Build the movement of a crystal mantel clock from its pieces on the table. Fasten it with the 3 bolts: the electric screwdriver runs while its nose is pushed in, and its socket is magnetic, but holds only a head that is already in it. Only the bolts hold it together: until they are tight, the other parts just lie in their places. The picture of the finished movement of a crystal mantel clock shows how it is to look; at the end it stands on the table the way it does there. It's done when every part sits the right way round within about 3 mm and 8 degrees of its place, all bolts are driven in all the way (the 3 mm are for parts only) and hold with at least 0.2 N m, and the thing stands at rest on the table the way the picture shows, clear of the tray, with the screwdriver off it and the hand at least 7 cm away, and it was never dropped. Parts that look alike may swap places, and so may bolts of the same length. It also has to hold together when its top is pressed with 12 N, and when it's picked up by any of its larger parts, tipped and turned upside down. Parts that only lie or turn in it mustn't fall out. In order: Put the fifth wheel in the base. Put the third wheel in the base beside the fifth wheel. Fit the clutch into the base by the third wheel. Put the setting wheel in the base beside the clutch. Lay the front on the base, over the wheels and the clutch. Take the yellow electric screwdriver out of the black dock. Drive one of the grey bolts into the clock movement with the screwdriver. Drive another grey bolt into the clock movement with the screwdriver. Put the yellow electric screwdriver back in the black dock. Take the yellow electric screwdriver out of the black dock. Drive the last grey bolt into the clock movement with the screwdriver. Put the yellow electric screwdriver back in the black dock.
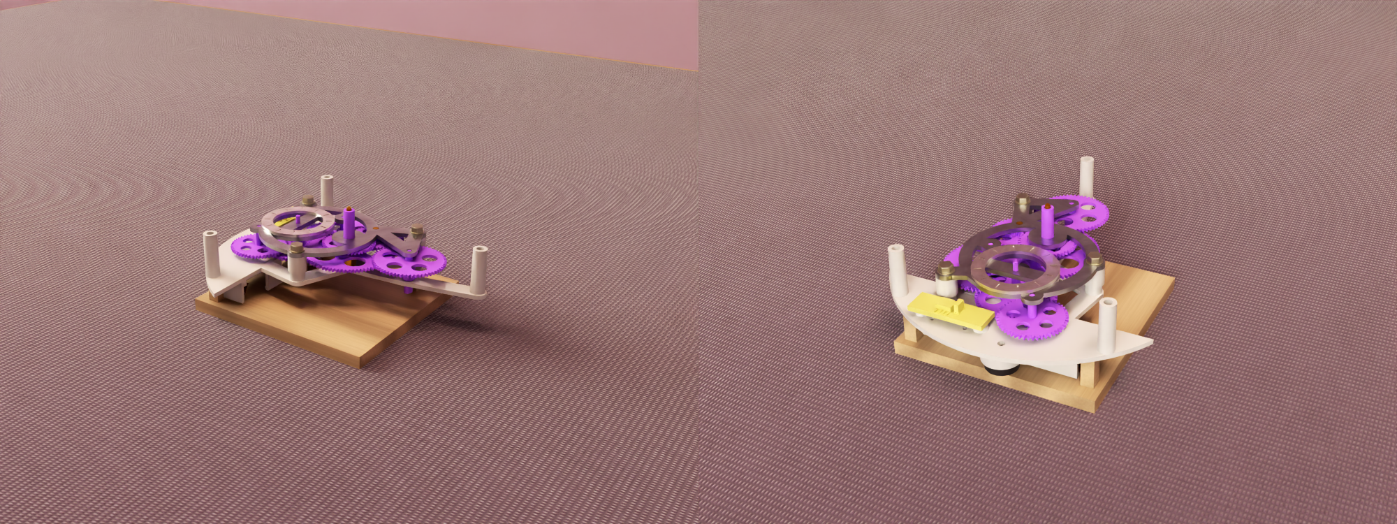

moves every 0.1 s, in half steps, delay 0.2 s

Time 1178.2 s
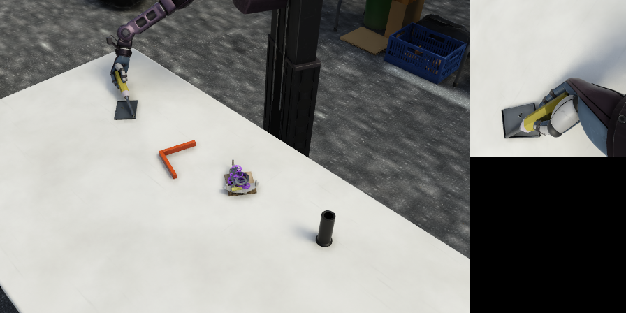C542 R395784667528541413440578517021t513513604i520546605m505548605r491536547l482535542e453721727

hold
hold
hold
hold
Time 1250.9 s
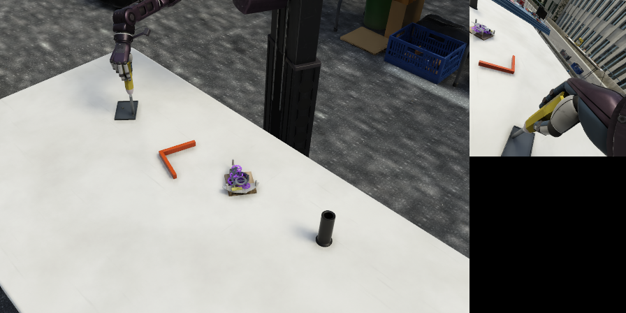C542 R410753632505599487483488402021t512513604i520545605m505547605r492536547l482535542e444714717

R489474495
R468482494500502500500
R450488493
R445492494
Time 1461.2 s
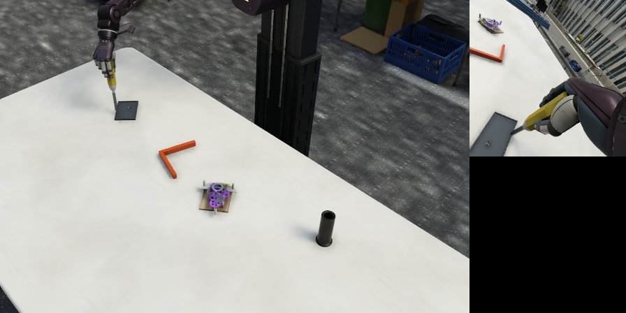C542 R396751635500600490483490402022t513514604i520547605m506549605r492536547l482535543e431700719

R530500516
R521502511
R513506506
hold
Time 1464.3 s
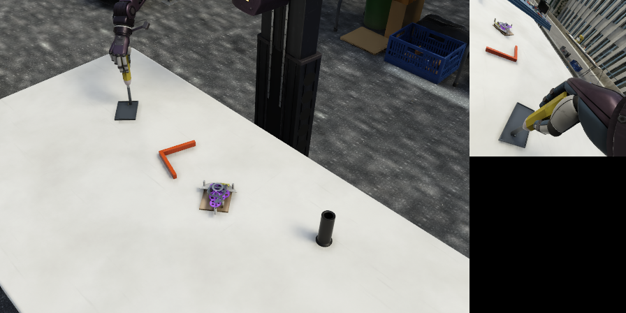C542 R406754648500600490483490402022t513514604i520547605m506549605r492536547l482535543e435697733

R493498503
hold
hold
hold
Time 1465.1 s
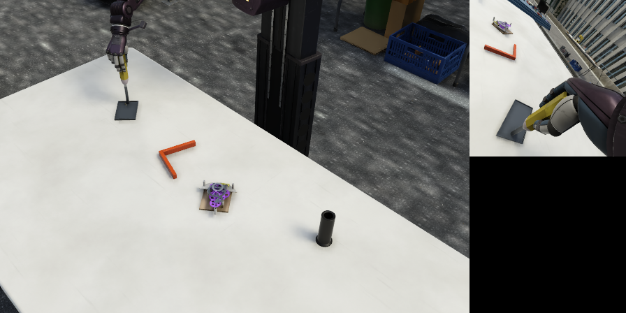C542 R403754649500600490483490402022t513514604i520547605m506549605r492536547l482535543e435697733

hold
R503490499
R504476500
R500468493
R487472475
R473482457
R463490446
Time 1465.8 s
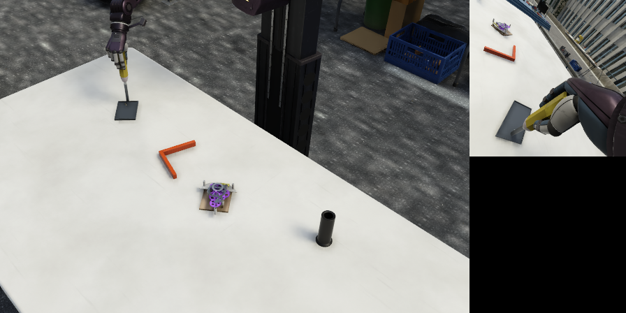C542 R403751649500600490482490402022t513514604i520547605m506549605r492536547l482535543e435696734

R463494446
R466496453
R472496459
R476494464
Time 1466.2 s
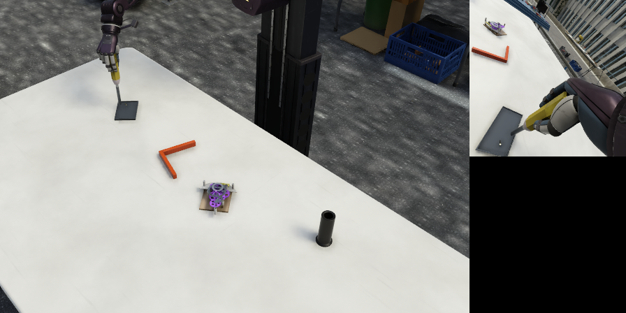C542 R396749640501600490483491402022t513514604i520547605m506549605r492536547l482535543e431698723

R481496470
R488502478
R494504487
hold
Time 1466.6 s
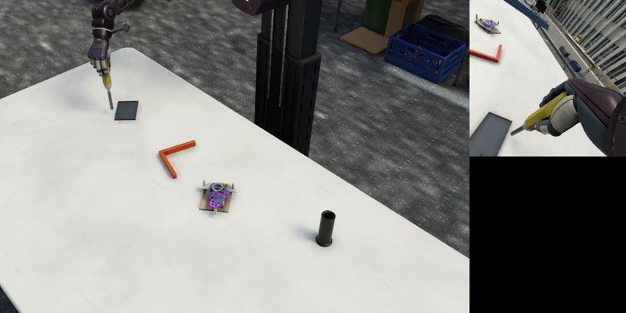C542 R391749633501600490483491402022t513514604i520547605m506549605r492536547l482535543e429700714

hold
hold
hold
hold
hold
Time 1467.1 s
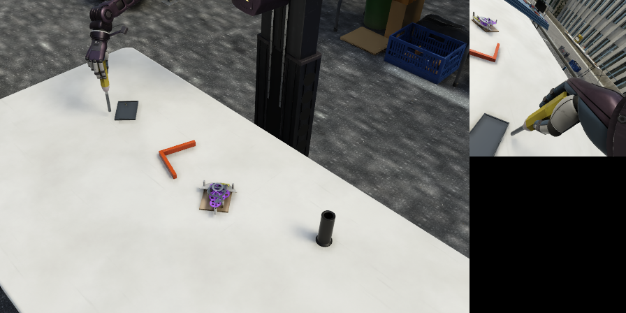C542 R390750631500600490483490402022t513514604i520547605m506549605r492536547l482535543e429700712

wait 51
R506496506
R512498515
R518498528
R524498536
R527498540
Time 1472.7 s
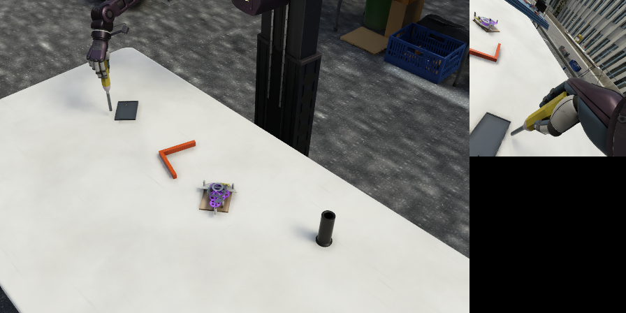C542 R391750633500600490483490402022t513514604i520547605m506549605r492536547l482535543e429700713

R527500540e508486547
R523500538501500498500
R519500533
R516502524
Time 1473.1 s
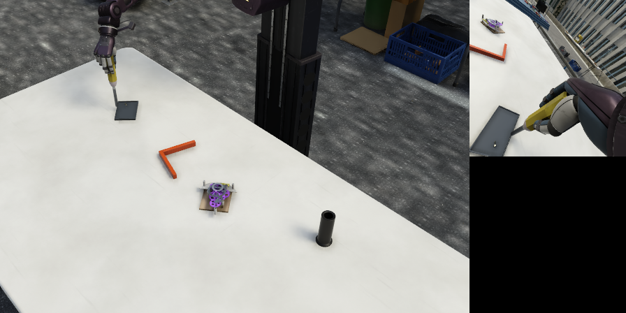C542 R395750641500600490483490402022t513514604i520547605m506549605r492536547l482535543e431699722

R512506515
R510506506
hold
hold
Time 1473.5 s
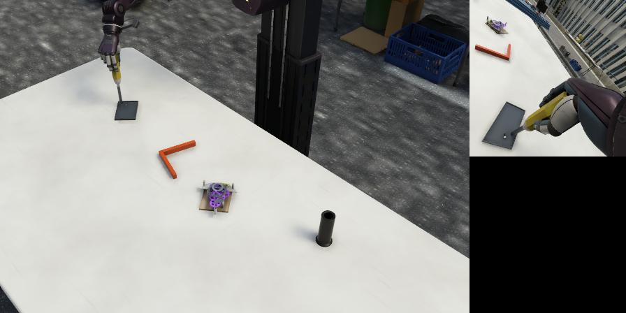C542 R398751645501600490482491402022t513514604i520547605m506549605r492536547l482535543e433697728

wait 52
R506498501
R508496505
R512496507
R512496507
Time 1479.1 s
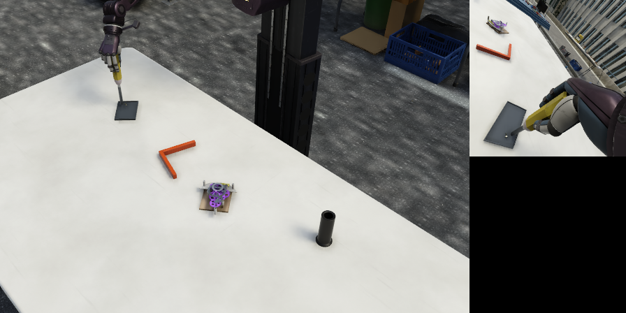C542 R398752646501600490482491402022t513514604i520547605m506549605r492536547l482535543e433698728

R511498505
R510498506
R510498504
R508500503
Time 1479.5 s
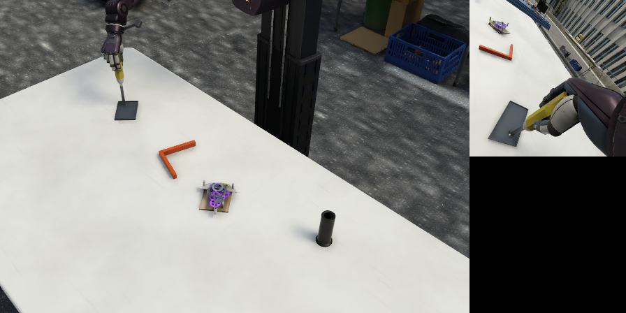C542 R400752647501600490482491402022t513514604i520547605m506549605r492536547l482535543e434697730

hold
R504502500
R503502499
hold
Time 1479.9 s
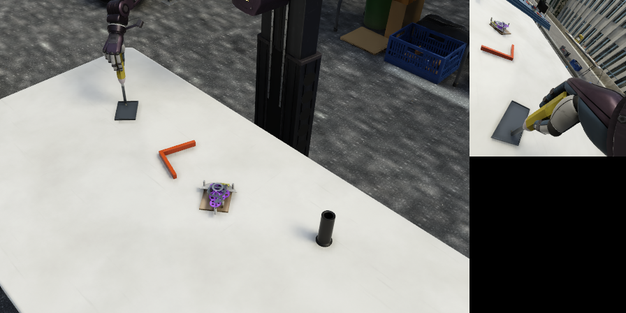C542 R401752648501600490482491402022t513514604i520547605m506549605r492536547l482535543e434697731

R501500498
R503500499
R503502499
hold
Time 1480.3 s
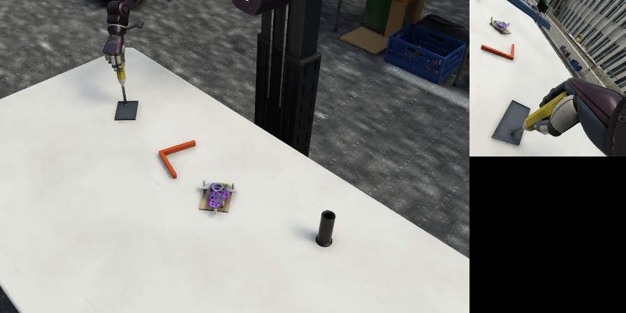C542 R401753648501600490482491402022t513514604i520547605m506549605r492536547l482535543e434697731

R503496499
hold
hold
hold
hold
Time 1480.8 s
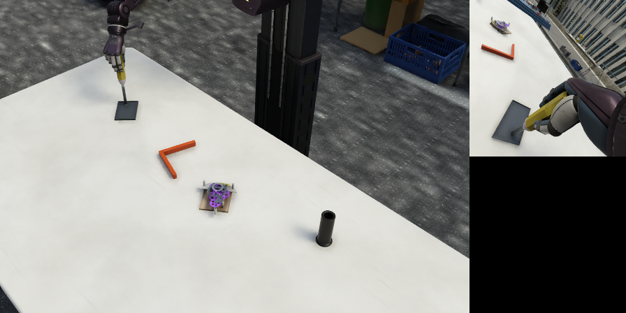C542 R401753648501600490482491402022t513514604i520547605m506549605r492536547l482535543e434697731

hold
hold
hold
hold
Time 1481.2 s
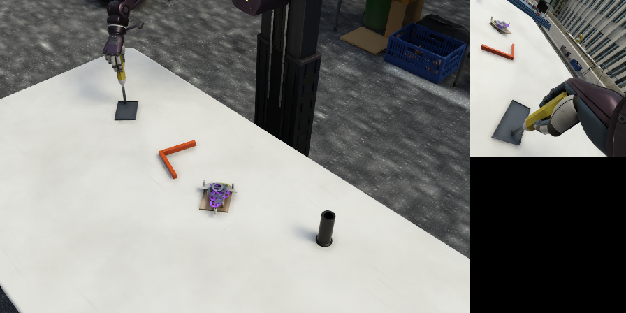C542 R401753648501600490482491402022t513514604i520547605m506549605r492536547l482535543e434697731

hold
R503498499
hold
R504498498
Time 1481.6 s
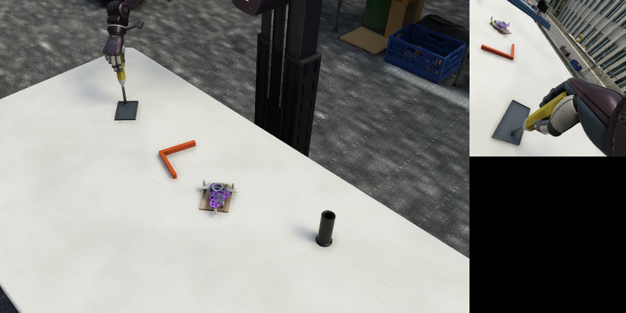C542 R401753648501600490482491402022t513514604i520547605m506549605r492536547l482535543e434697731

R505500496
R506500499
R502500504
R498498503
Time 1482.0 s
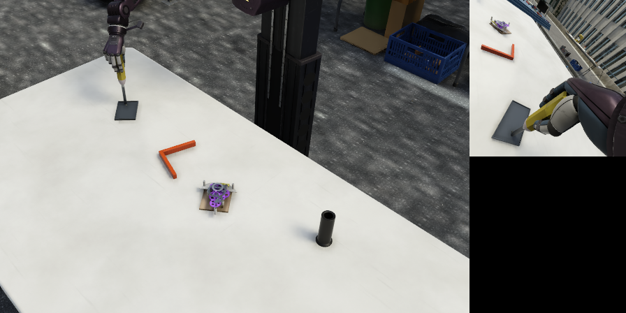C542 R401753648501600490482491402022t513514604i520546605m506549605r492536547l482535543e434698731

R496498500
R499498494
R504498493
R505498496
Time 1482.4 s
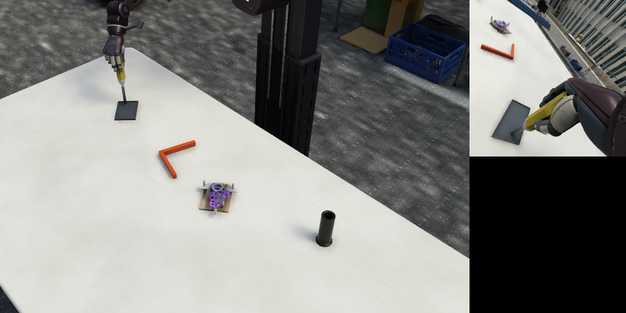C542 R401753648501600490482491402021t513514604i520546605m506549605r492536547l482535543e434697731

R504498500
hold
hold
hold
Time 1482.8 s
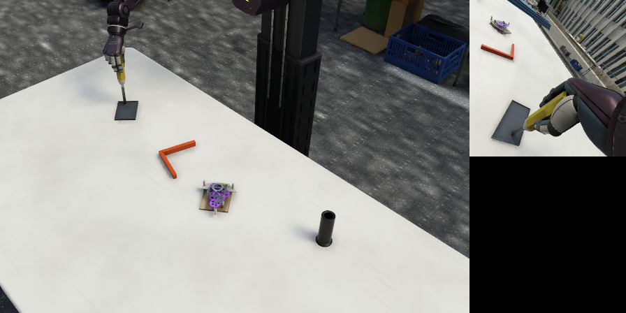C542 R401753648501600491482491402021t513514604i520546605m506549605r492536547l482535543e434698731

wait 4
Re514526500
hold
hold
hold
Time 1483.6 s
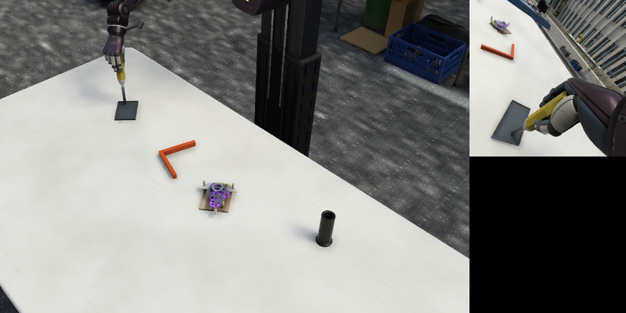C542 R401753648501600490482491402021t513514604i520546605m506549605r492536547l482535543e435699731

R504498498
R508496491
R512496484
R513496480
R514496478
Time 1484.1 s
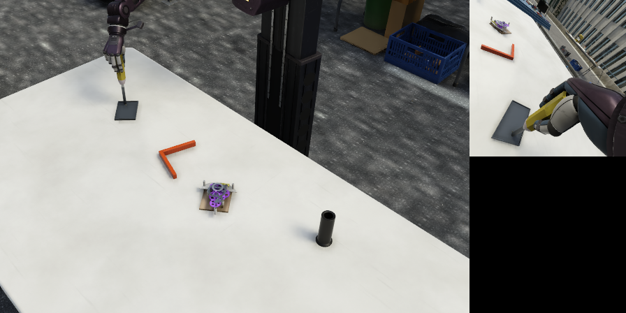C542 R401753647501600491482491402021t513514604i520546605m506549605r492536547l482535543e436701730

R514496478
R515496479
R515496479
R516496477
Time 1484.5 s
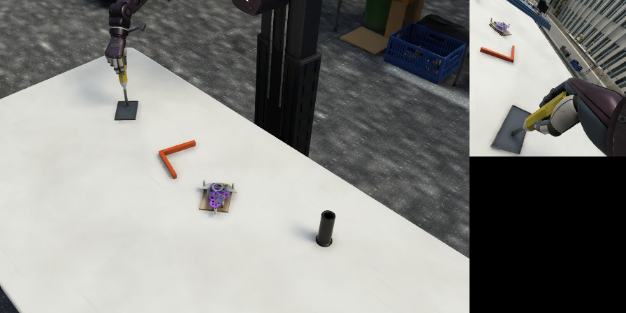C542 R404753643501600491482491402021t513514604i520546605m506549605r492536547l482535543e436702728

R514498478
R514498478
R515498479
R516496477
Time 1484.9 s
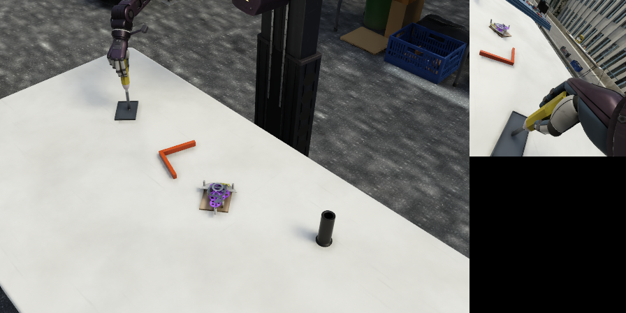C542 R406753639501600490482491402021t513514604i520546605m506549605r492536547l482535543e435704726

R515496479
R515496479
R513498482
R508498486
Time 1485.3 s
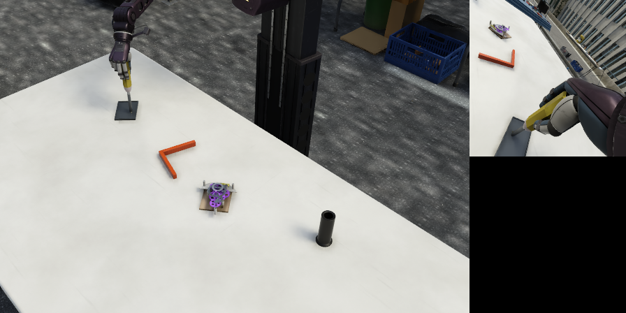C542 R409753635501600491482491402021t513514604i520546605m506549605r492536547l482535543e435705723

R504498493
hold
hold
hold
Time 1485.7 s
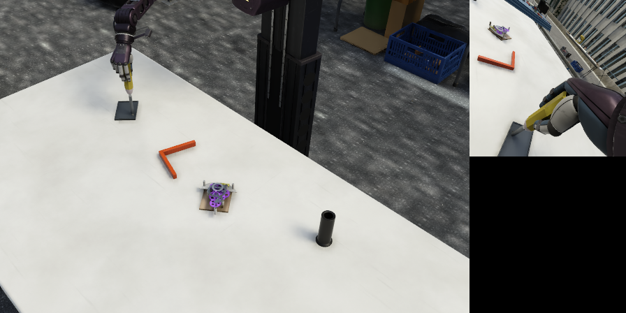C542 R410753632501600490482491402021t513514604i520546605m506549605r492536547l482535543e435706721

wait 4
R503492499
R502482501
R493474500
R474478496498500499500
R457484494
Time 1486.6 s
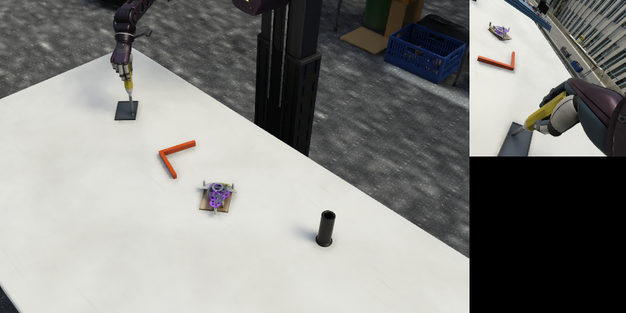C542 R410752632501600490482491402021t513514604i520546605m506549605r492536547l482535543e435706721

R448492493
R445494494
R449494494
R455494496
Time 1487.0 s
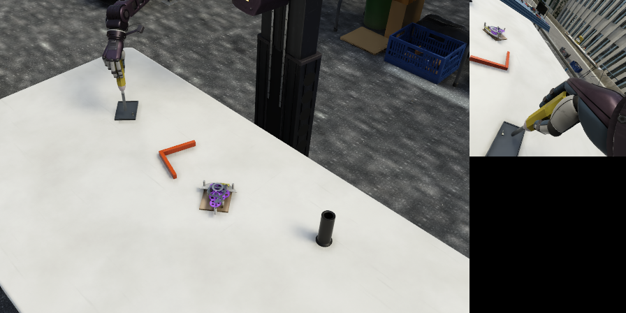C542 R403749632502599490483490402021t513514604i520546605m506549605r492536547l482535543e433704718

R463494496
R473496498
R481498500501500503500
R490502501
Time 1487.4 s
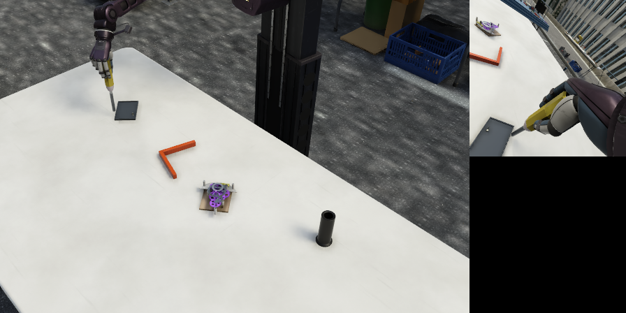C542 R393749631502599490482490402021t513514604i520546605m506549605r492536547l482535543e431703713

hold
hold
hold
hold
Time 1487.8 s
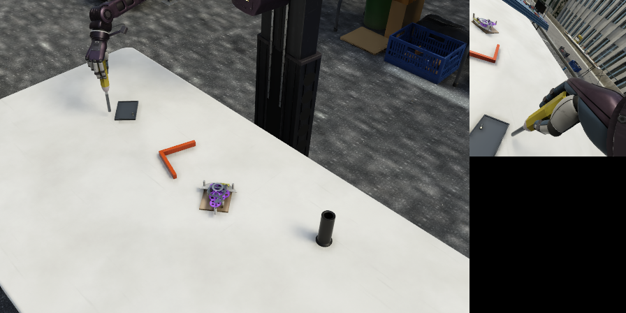C542 R390750631501599490483490402021t513514604i520546605m506549605r492536547l482535543e431703711

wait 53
R514498500
R528500501
R542500500
R548500502501500498500
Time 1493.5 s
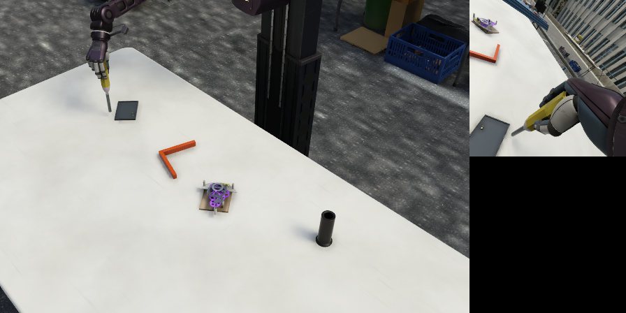C542 R391750631501599490483490402021t513514604i520546605m506549605r492536547l482535543e431703711

R551500501
R547500501
R542498500498500499500
R537498502
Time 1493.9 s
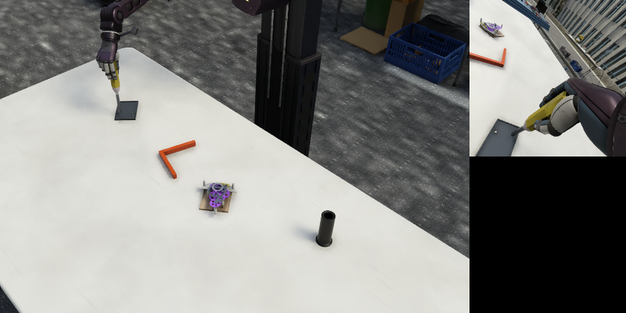C542 R400750631502599490482491402021t513514604i520546605m506549605r492536547l482535543e432705716

R529502502
R519506500
hold
hold
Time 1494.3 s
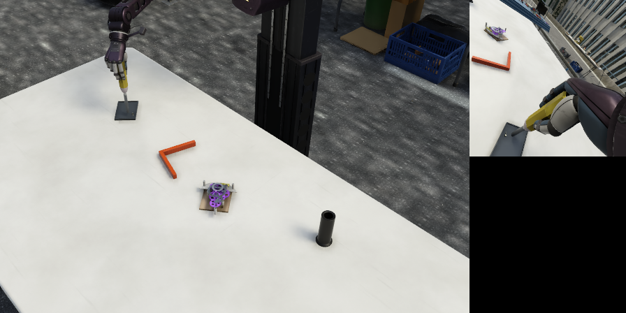C542 R406751631502599489482490402021t513514604i520546605m506549605r492536547l482535543e434706719

hold
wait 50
R503502499
R503508499
R504510500
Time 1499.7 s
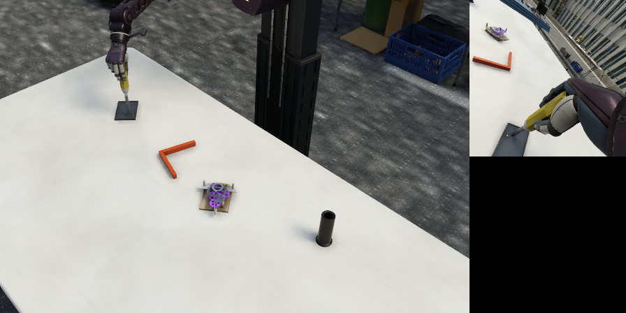C542 R407752631502599489482490402021t513514604i520546605m506549605r492536547l482535543e434706719

R509508501
R512504503
R513500506
R514498504
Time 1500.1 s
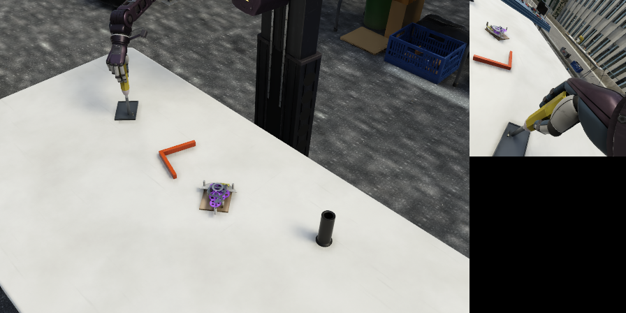C542 R407754631502599489482490402021t513514604i520546605m506549605r492536547l482535543e435707719

R515498502
R515498495
R510496492
R503494492
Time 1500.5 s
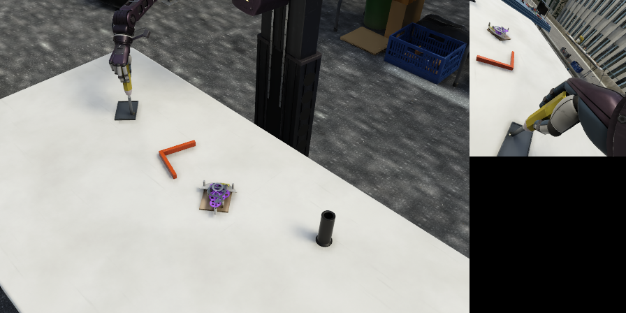C542 R409754632502599489482490402021t513514604i520546605m506549605r492536547l482535543e435707720

R492488497
R494486510e494484510
R500484523
R507490530
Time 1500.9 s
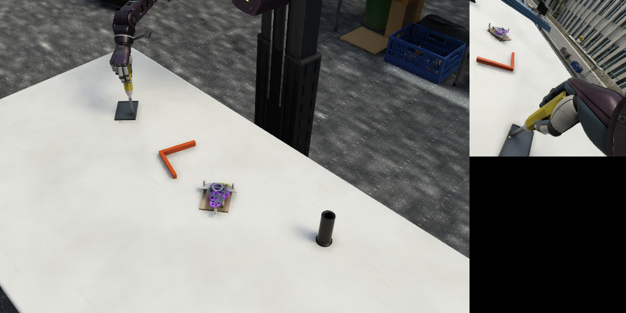C542 R410754631502599489482490402021t513514604i520546605m506549605r492536547l482535543e435707720

R510496530
R509506520
R506512509
R502510501
